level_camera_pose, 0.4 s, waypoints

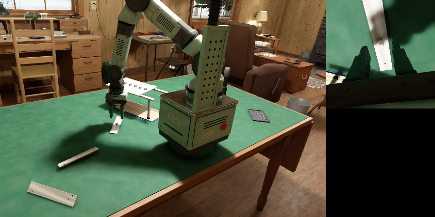R -182 575 1110, 0 100 0, -100 0 4, 42. Camera 1392, 3 42 90, 100 -8 0
R455644528500600500400500504042

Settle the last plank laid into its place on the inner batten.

R455643528500600500400500504042
